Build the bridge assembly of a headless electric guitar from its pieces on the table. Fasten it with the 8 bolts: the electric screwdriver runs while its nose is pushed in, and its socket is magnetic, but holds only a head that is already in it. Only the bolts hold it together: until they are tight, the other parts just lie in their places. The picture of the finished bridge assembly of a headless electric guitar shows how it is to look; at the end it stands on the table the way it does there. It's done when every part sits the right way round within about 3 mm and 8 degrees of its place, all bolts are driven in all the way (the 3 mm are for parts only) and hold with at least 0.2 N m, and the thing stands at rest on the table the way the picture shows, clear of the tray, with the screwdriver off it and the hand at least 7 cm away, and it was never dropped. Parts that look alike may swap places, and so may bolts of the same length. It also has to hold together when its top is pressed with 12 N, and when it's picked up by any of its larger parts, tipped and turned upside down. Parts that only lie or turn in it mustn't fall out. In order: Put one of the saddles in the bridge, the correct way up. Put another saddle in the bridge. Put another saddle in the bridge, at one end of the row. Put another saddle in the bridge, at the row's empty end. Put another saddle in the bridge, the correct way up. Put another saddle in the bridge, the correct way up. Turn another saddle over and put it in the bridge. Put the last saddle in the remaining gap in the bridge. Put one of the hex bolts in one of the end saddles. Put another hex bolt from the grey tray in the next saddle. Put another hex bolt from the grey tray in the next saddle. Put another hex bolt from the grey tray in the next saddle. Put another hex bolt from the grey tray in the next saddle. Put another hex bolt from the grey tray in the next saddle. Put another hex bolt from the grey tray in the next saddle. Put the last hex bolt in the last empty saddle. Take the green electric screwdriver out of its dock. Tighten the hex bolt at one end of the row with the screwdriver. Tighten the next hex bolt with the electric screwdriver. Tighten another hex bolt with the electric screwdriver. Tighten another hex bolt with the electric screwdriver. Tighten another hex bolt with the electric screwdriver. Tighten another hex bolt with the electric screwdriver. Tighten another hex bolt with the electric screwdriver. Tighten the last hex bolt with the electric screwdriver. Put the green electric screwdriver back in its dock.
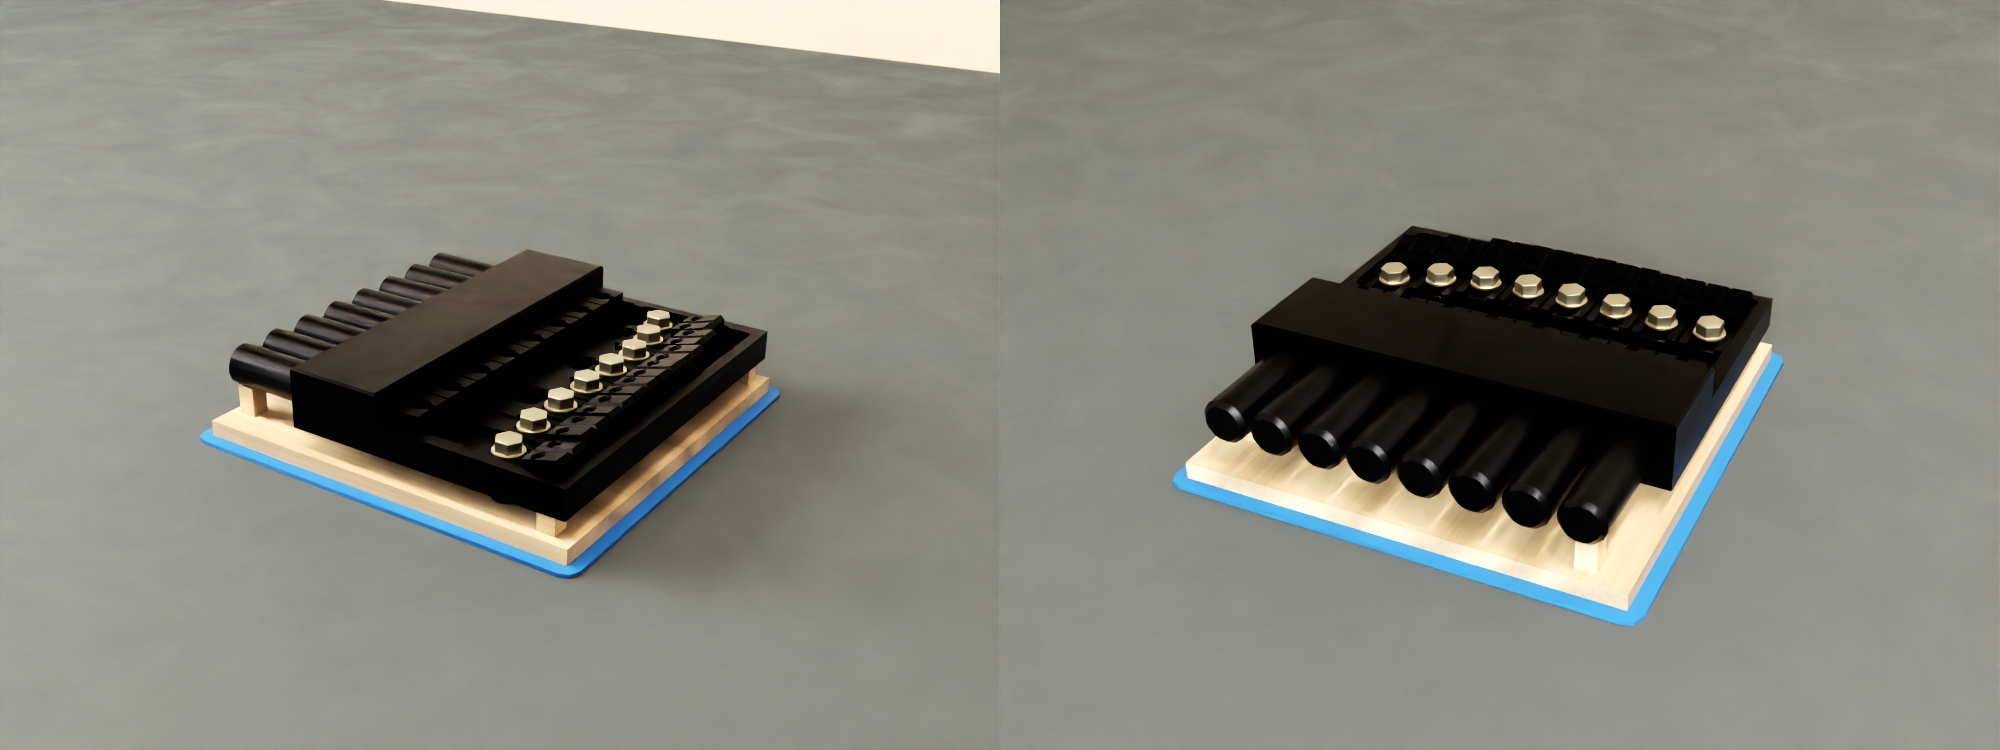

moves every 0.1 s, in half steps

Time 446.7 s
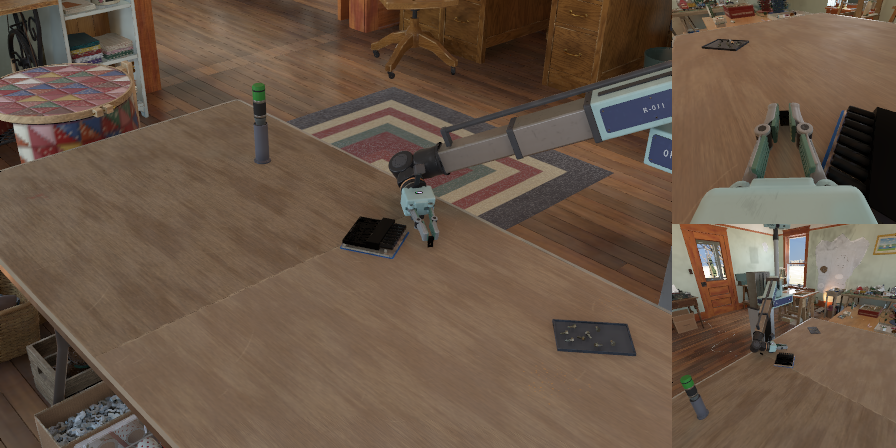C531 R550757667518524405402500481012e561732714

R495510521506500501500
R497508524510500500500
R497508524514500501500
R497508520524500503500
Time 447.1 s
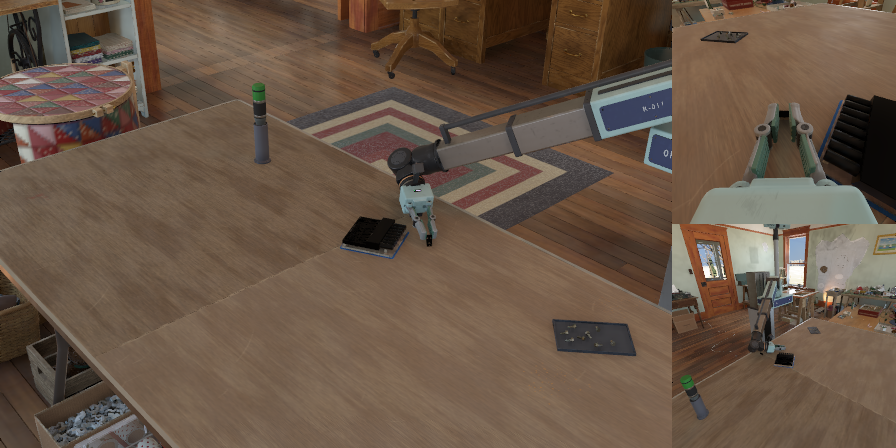C531 R550758671518530406402501481012e561731717

R497506514535500508500
R499504506551500510500
R500504502563500512500
R500504500573500515500
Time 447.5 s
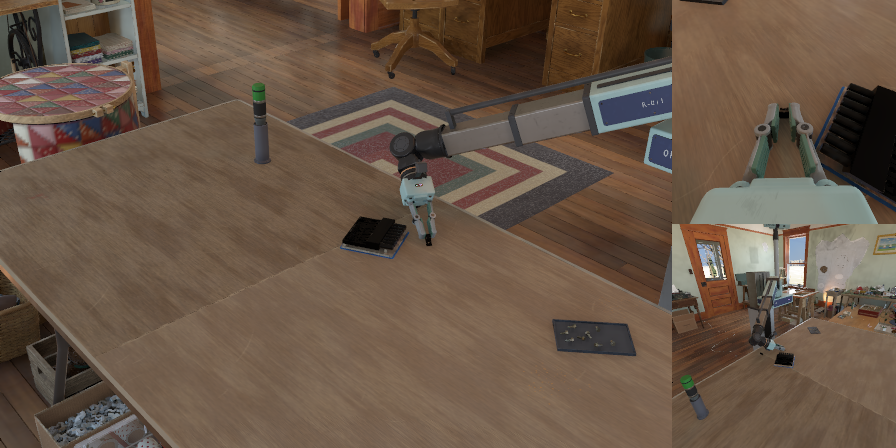C531 R550759672516557419402500481013e562720713

R500506498576500515500
R501508496576500515500
R501508494576500515500
R501510494576500515500
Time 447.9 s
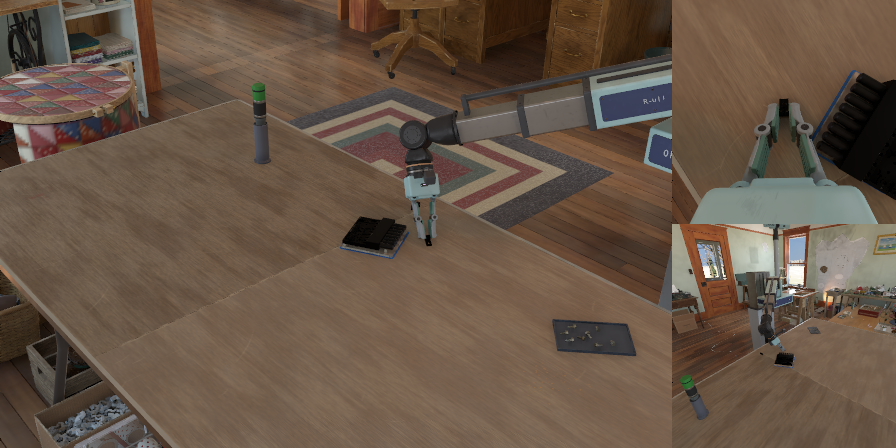C531 R550760672510587452402500481013e567704697

R502510492575500515500
R502512492567500513500
R500510492557500511500
R499510494545500510500
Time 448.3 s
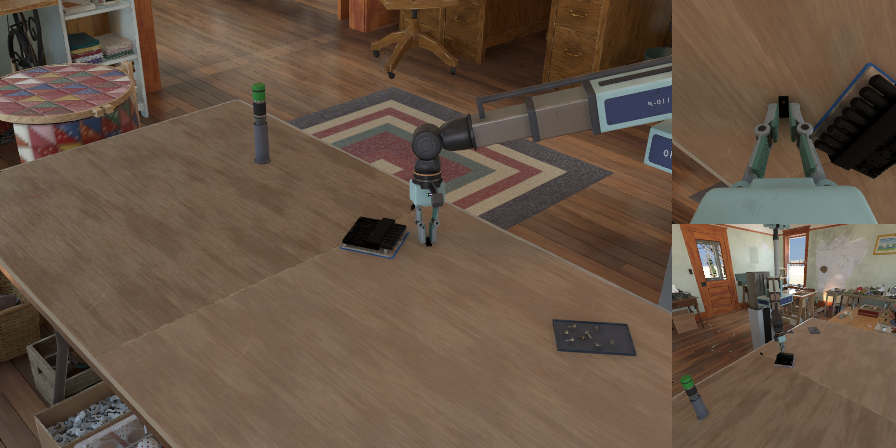C531 R550761671503599488402501481013e572698678

R499506496533500508500
R501506496519500504500
R500506498508500502515
R500506498502502500508
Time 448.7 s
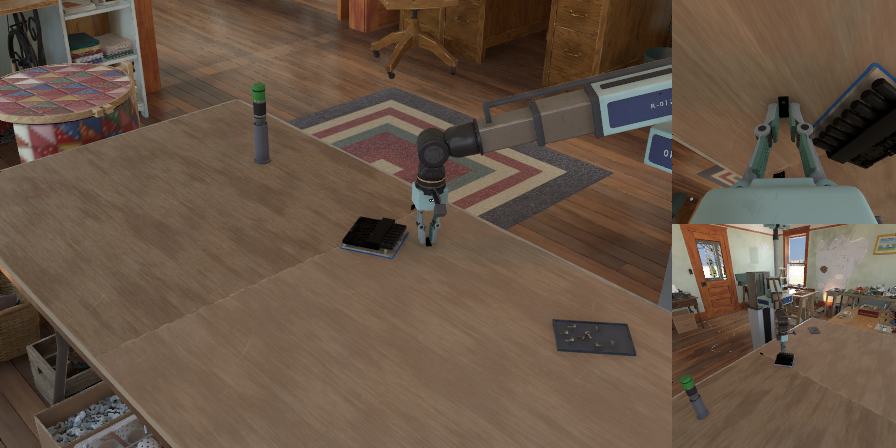C531 R550761671499600501402500481012e574698670

hold
hold
hold
hold
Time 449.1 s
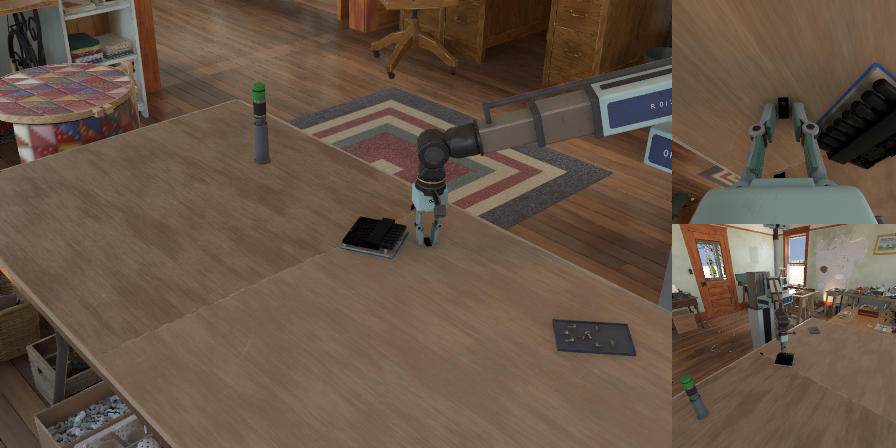C531 R550762671499600501402500481020e574698670

hold
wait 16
R500500500
R500498502
R500496502
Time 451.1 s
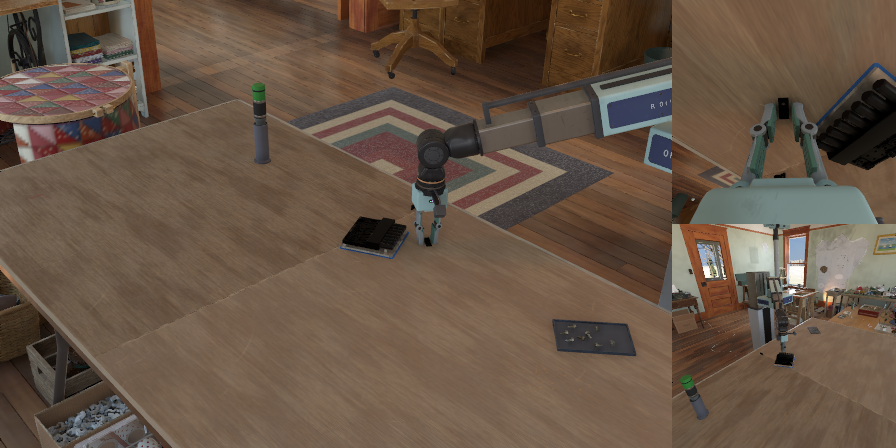C531 R550762671500600500402500481021e574698670

R499494504
R500494502
hold
hold
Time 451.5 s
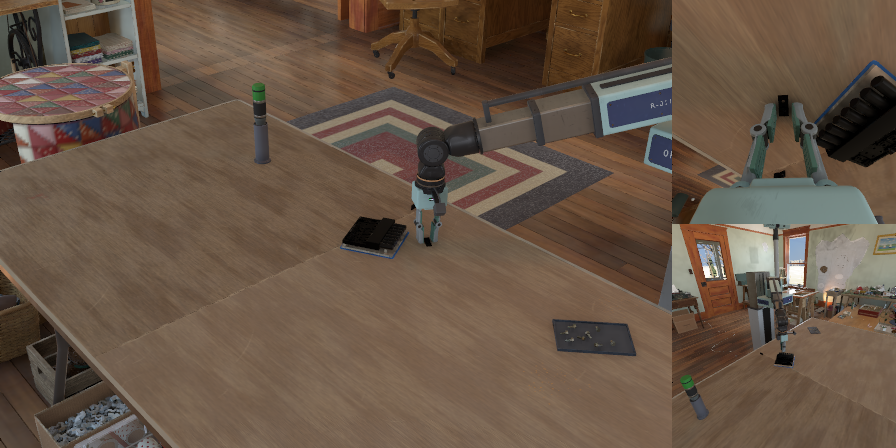C531 R550761671500600500402500482021e574697670

R500500500500500500489
hold
hold
hold
hold
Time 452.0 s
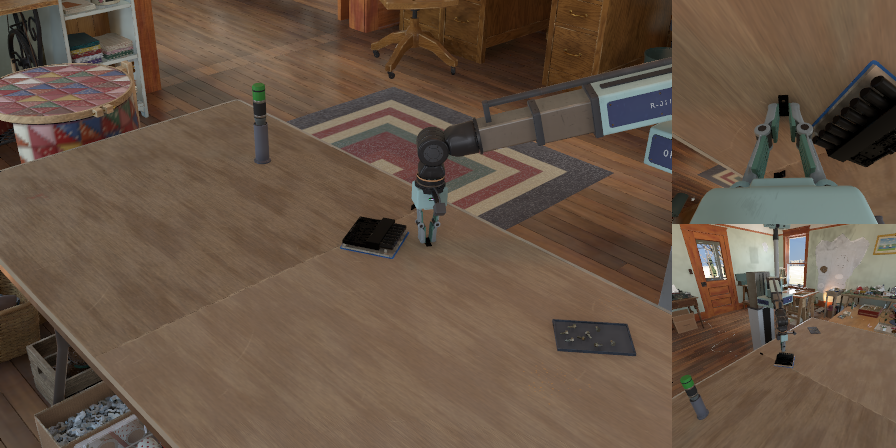C531 R550761671500600500402500482012e574697670

R500500500500500500497
R500500500500500500506
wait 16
R500498500
R500484500
R496466501500496500500
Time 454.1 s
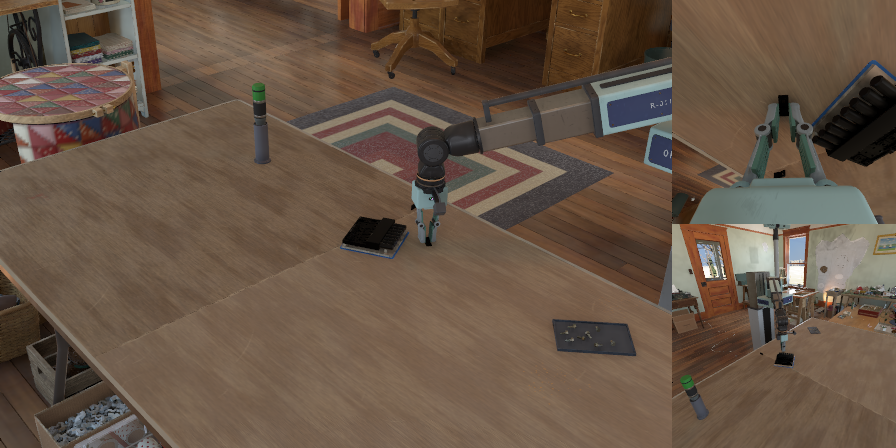C531 R550761671500600500402500482012e574697670

R476446507504480501500
R450432513508462502500
R419436521512442503500
R400448526513428505500
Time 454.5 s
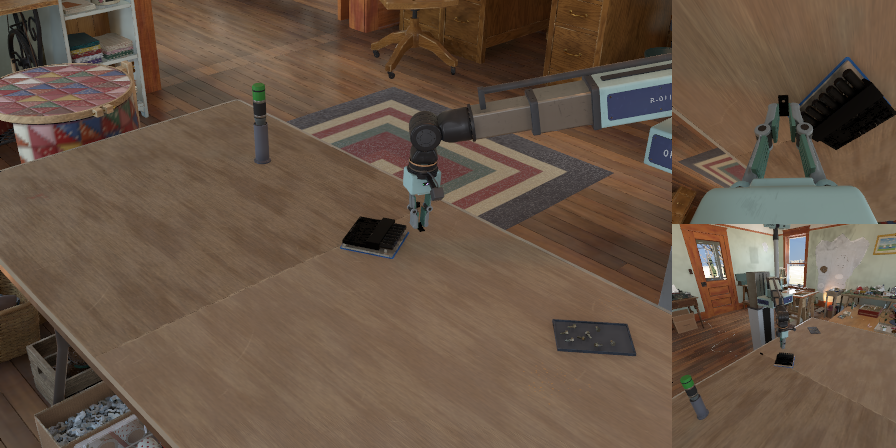C531 R543750673498600504407500464012e568688670

R389468530513418507500
R386482533512414511500
R390500532511416513500
R396512532509422512500
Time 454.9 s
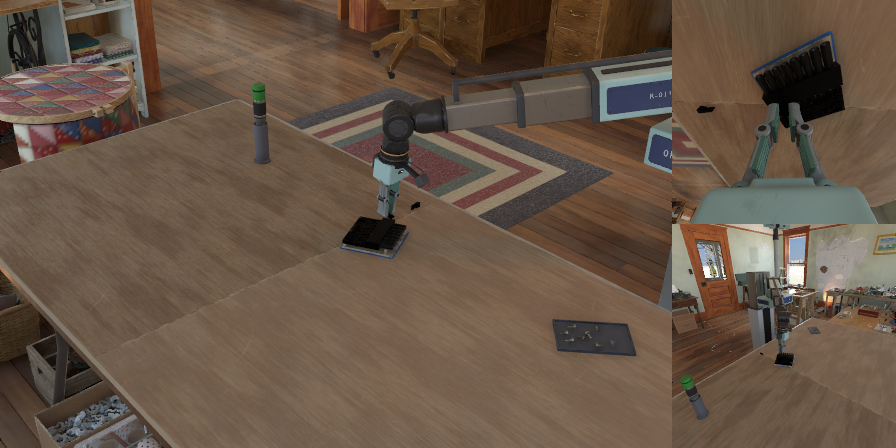C531 R524746678491599508435500424012e554686673

R416524526508436512500
R436534518504452509500
R465536510503472507500
R482532506
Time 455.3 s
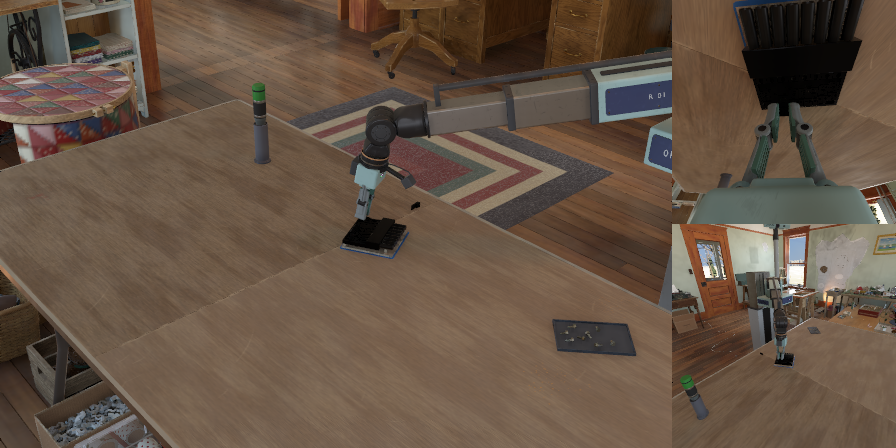C531 R512751682483598507462500408012e546691676

hold
R500508500
hold
hold
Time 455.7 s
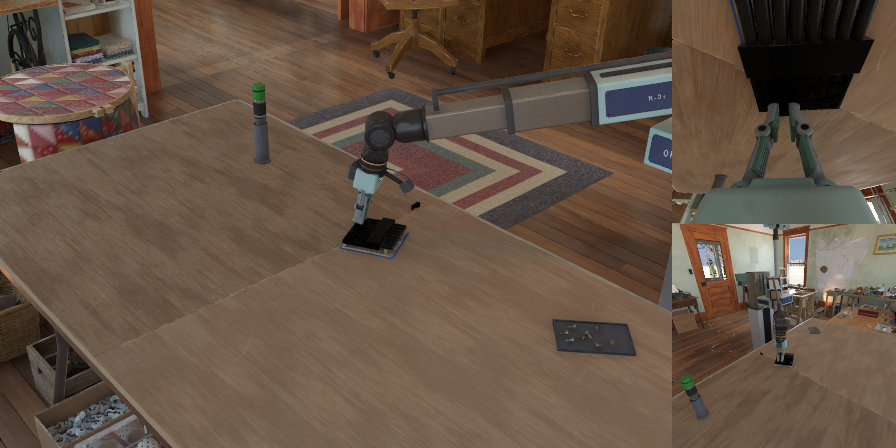C531 R511753682482598507463500407012e546693677

hold
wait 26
R500504500
R502506500502500502500
R502508500
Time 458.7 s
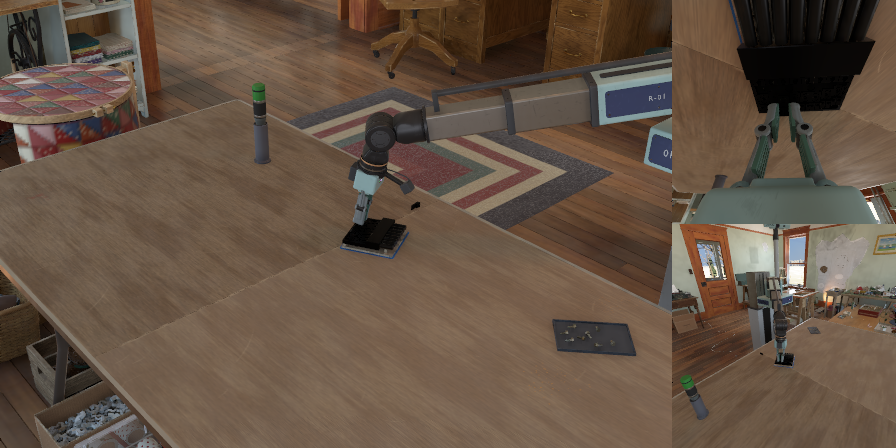C531 R511754682481598507463500407012e546693676

R500508500
R500508498
R498506498
hold
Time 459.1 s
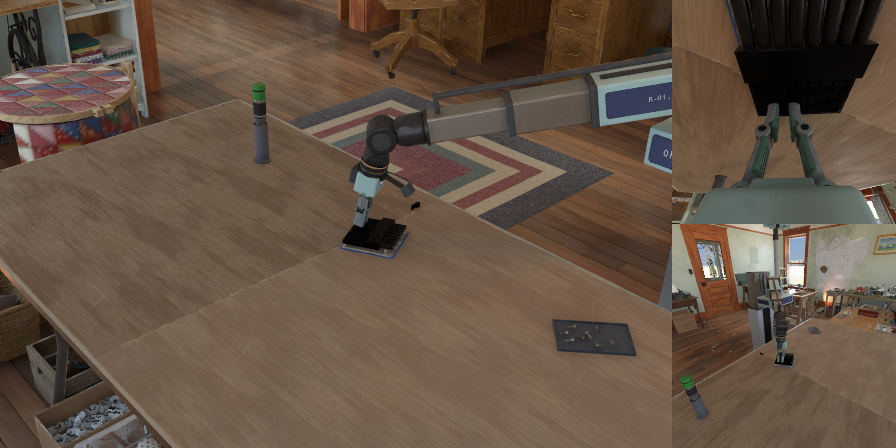C531 R511755682481598508463500407012e546694676

hold
R500502500
hold
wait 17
R500500500500500500515
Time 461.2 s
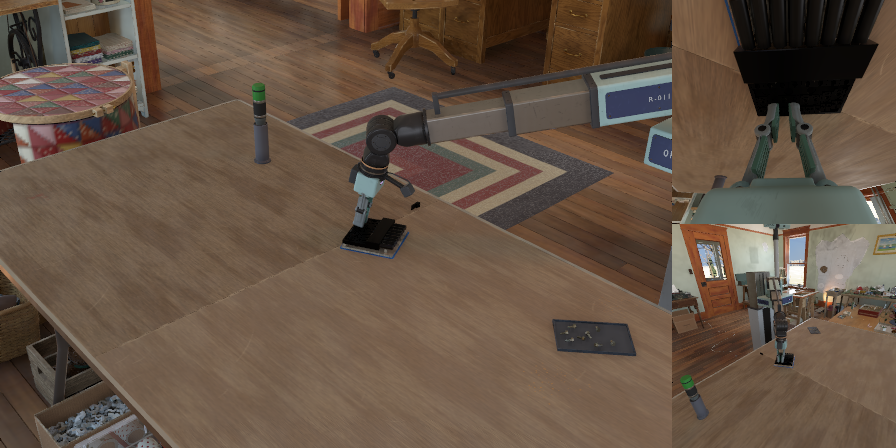C531 R511755682481598508463500407012e546695676

R500500500500500500504
hold
hold
hold
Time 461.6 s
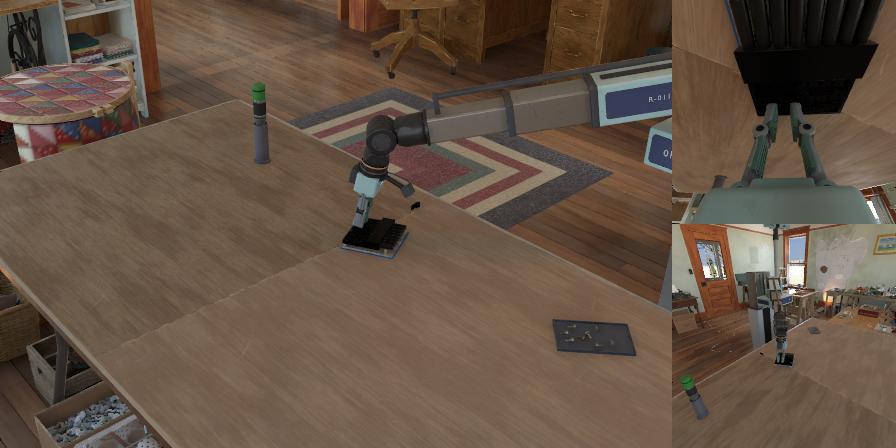C531 R511755682481598508463500407017e546695676

hold
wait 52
R500494500
R500480500
R500470500
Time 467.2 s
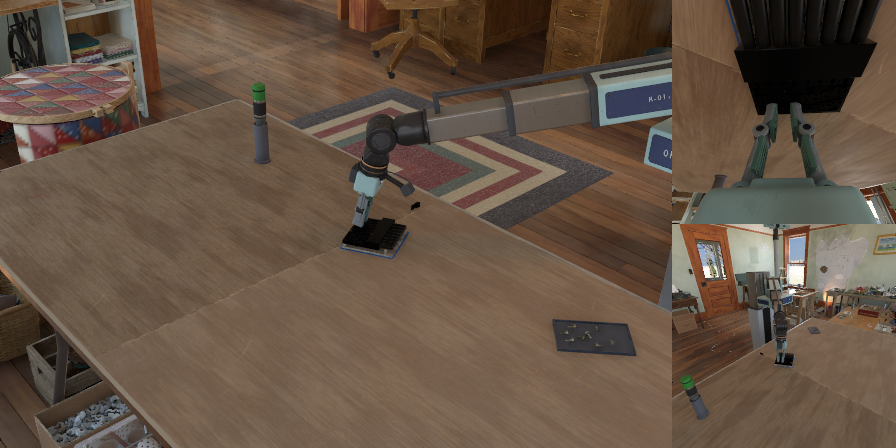C531 R511754682481598508463500407016e546694676

R500466500
R500472500
hold
hold
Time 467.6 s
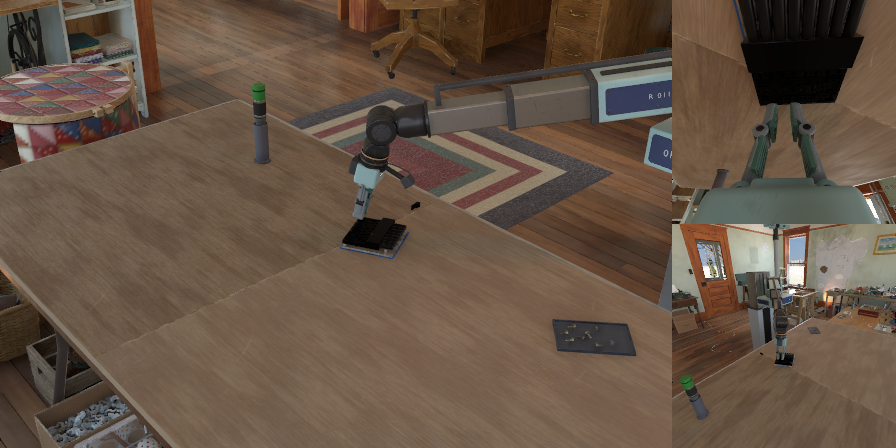C531 R511749682481598508463500407017e546689676

hold
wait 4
B500496500
B500485500
B500471500
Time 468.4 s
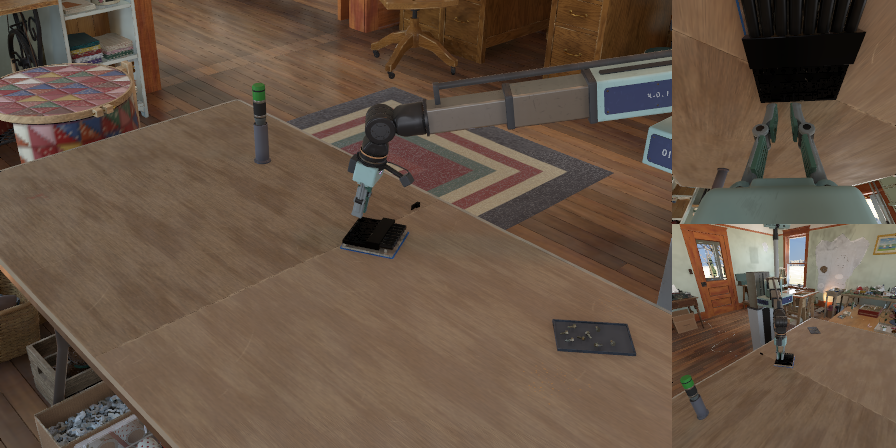C531 R510749683481598508463500407016e545689678

B500457500
B500447500
B499442500
B499440500
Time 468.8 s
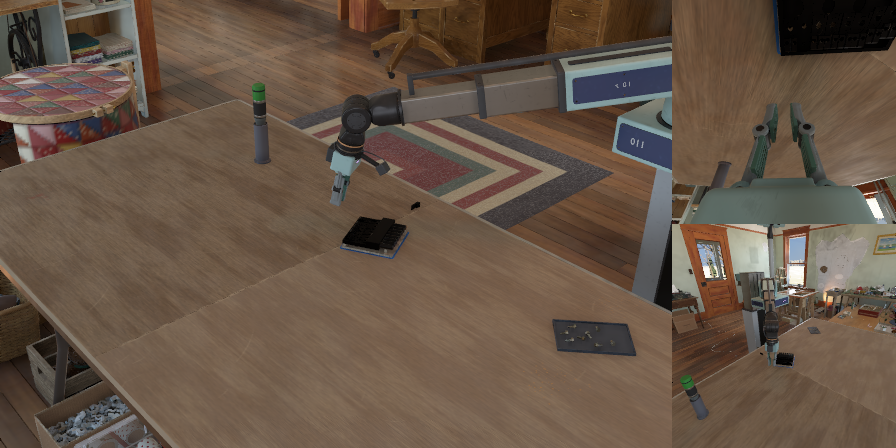C531 R496749700481598508463500407016e531689694

B500442500
B500449500
B500459500
B500471500
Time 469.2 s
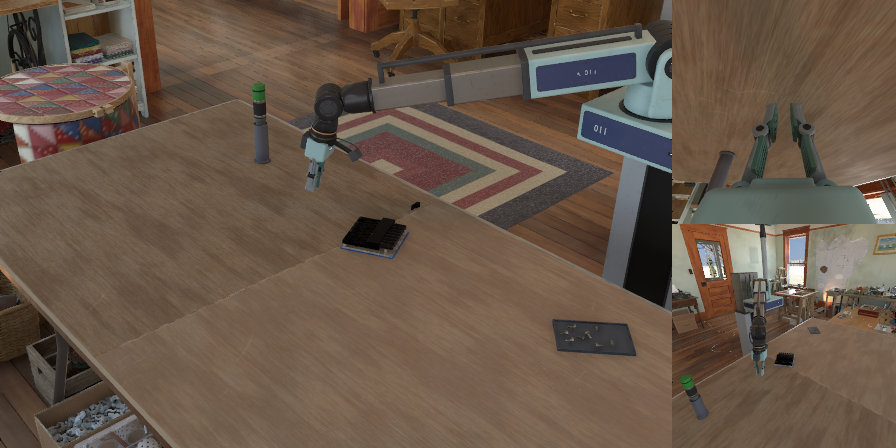C531 R481749717481598507463500407016e516689711

B500485500
hold
hold
hold
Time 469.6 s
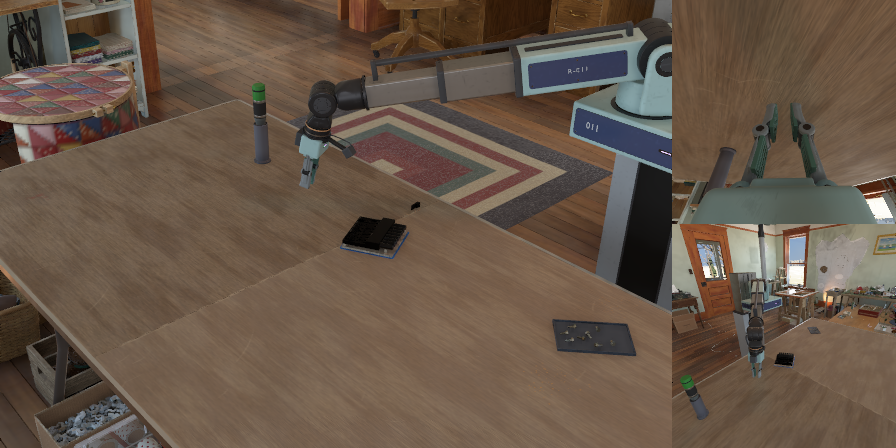C531 R479749720481598508463500407016e514689714

hold
hold
hold
hold
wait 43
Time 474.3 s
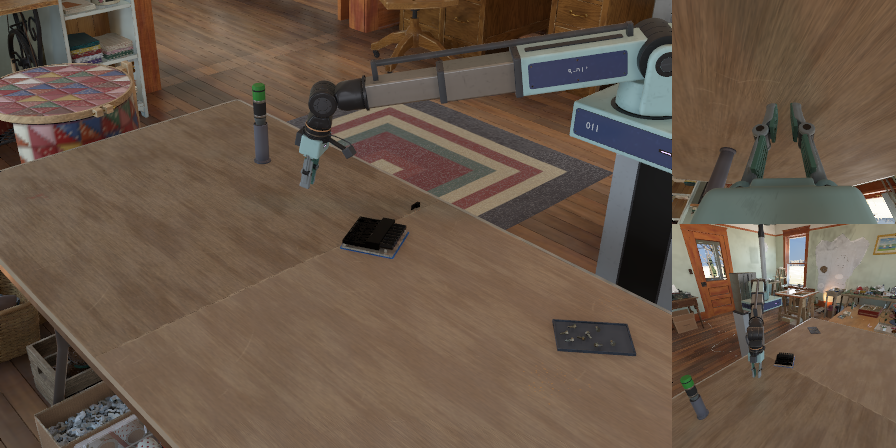C531 R478749720481598508463500407016e514689714

R500500500500500500521
R509490498500502500500
R519478496500504500500
R547470492502508502500
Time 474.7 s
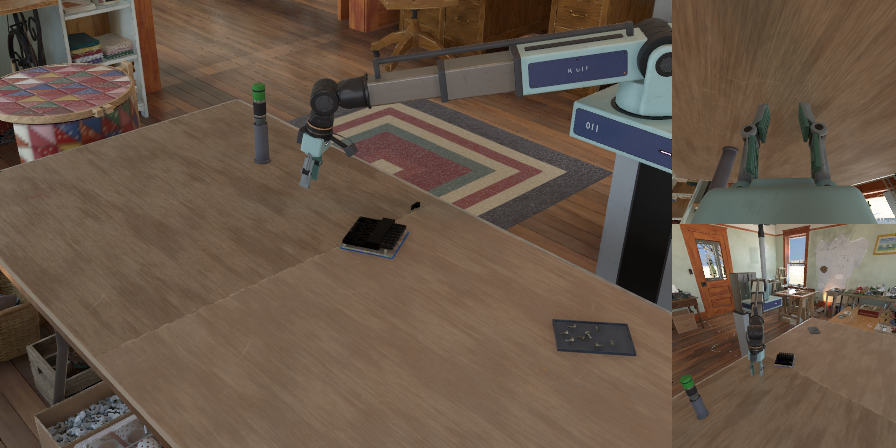C531 R480747719481598508462500408037e515688714

R576470489502512502500
R604478485502516502500
R619486482502516502500
R625496481502516502500
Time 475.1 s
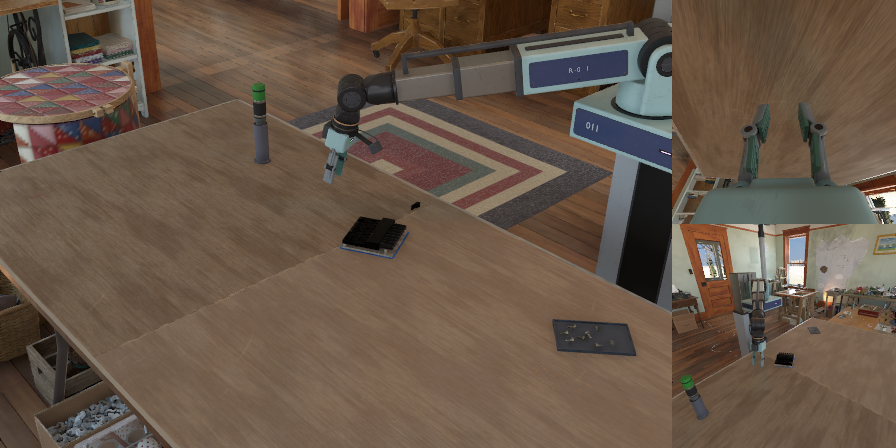C531 R495744717480597510455500411038e531684710

R627502482502516502500
R629508482502516502500
R627512484502516502500
R627518484502514502500
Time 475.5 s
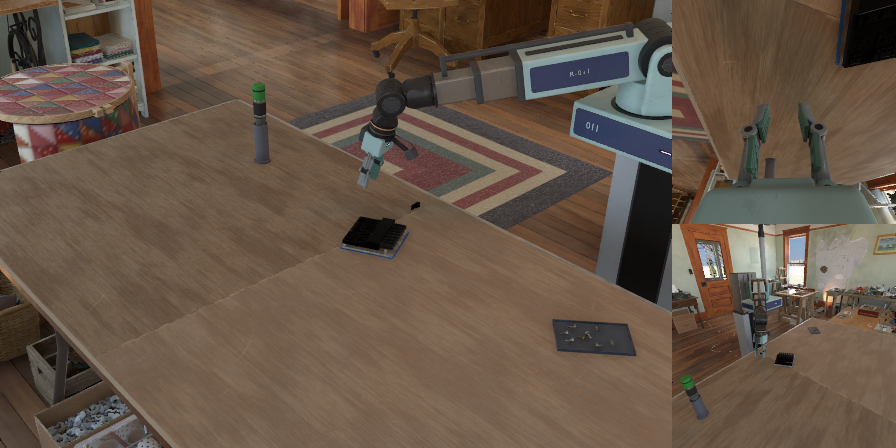C531 R519745714479597513446500416038e553685706

R626522486502514500500
R622528485502512500500
R617534484502512500500
R597544487
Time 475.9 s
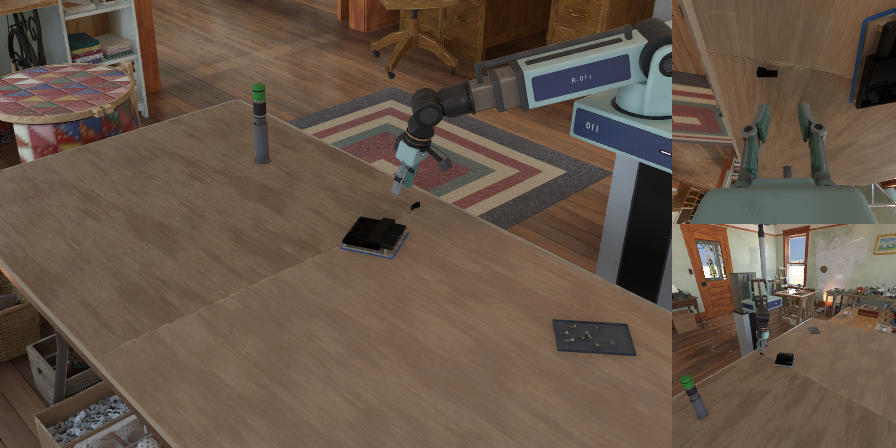C531 R540750711479597516440500420037e573688703

R576550491500506500500
R546548494500504500500
R525540498
R511526498
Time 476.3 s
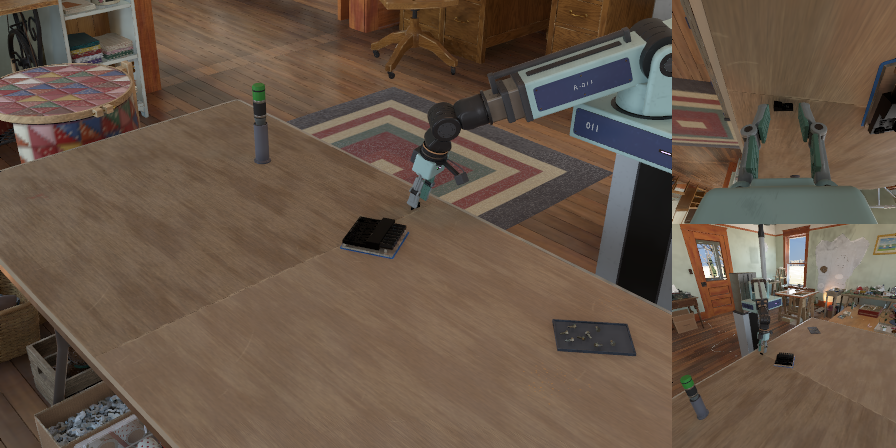C531 R548758710480596517438500422037e583694701

hold
R500504500
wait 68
R500502500
R500506500
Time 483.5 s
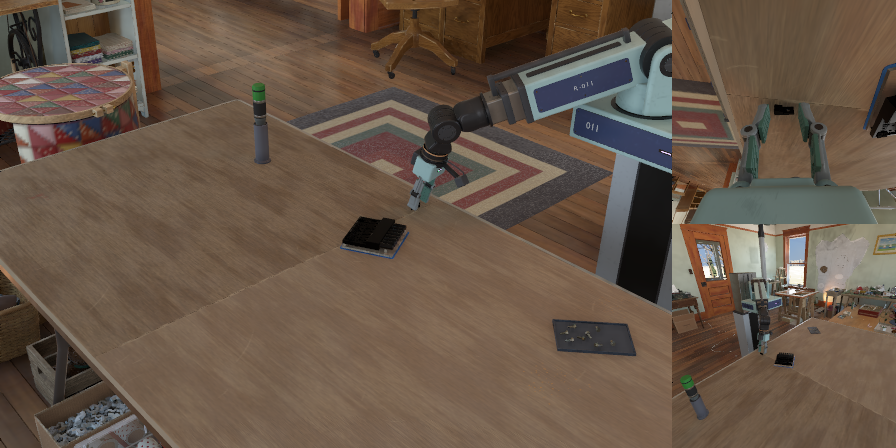C531 R548759710480597517438500422037e583695701

R500510500
R500512500
R500512500
hold
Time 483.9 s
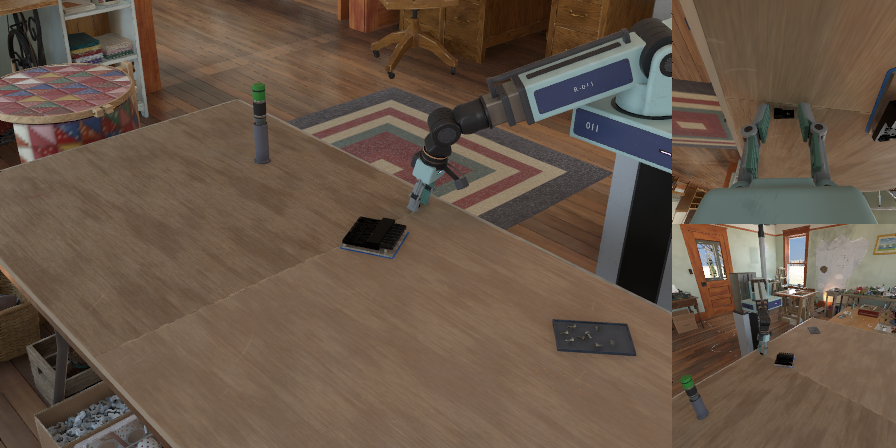C531 R548760710480597517438500422037e583697701

R500504500
R500502500
R500502500500500500486
hold
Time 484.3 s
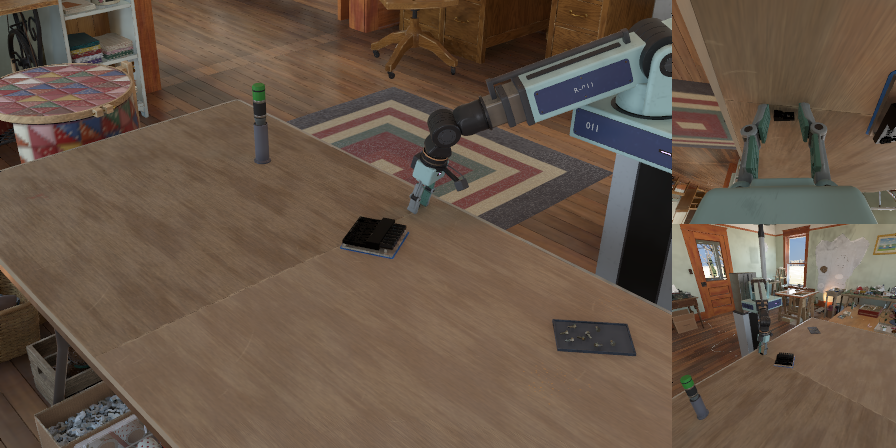C531 R548761710480597517438500422038e583697701

hold
hold
hold
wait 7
R500500502497500497500
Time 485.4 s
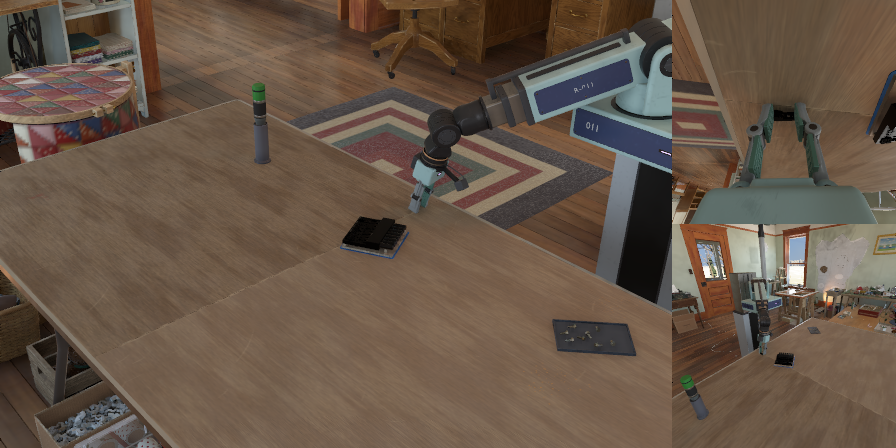C531 R548761710480597517438500422027e583697701

R498498502493500494500
R497496503489502487500
R497496503484502480500
R495496503480500473500
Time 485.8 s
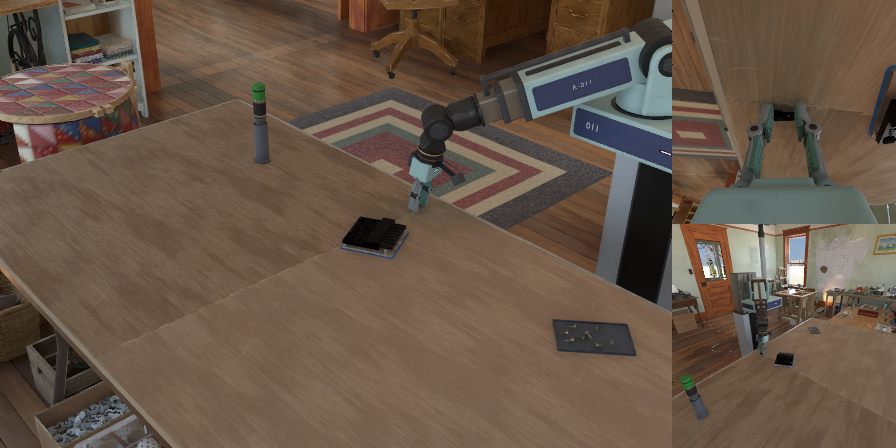C531 R548761711488599510437500422027e579696704

R495496503475500468500
R493496503473500465500
R493498505471500465500
R493498505471500465500
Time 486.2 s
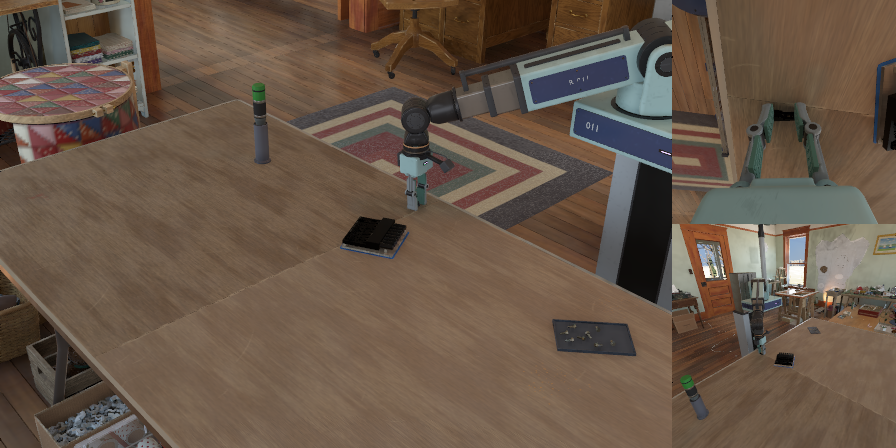C531 R547760711508600494437500422027e568696712

R492498506471500465500
R492498506473500465500
R492498506473500465500
R492500506473500465500
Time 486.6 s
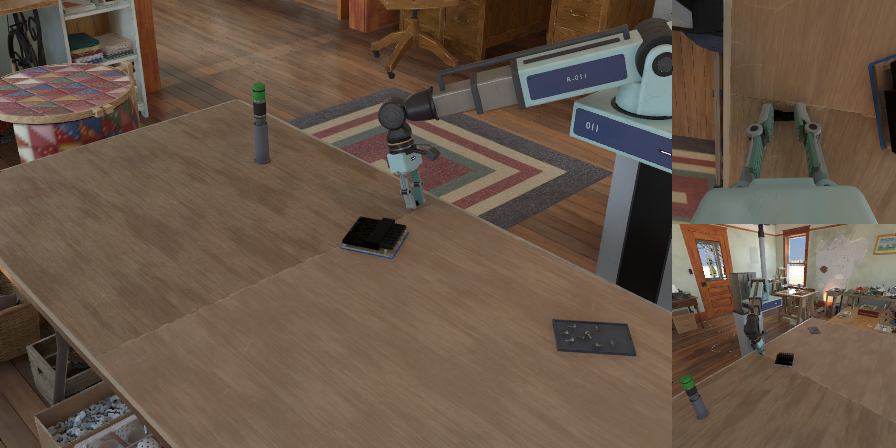C531 R546760712525595480437500422027e555699720

R492500506471500465500
R492500506471500465500
R492500506473500467500
R493502505476500470500
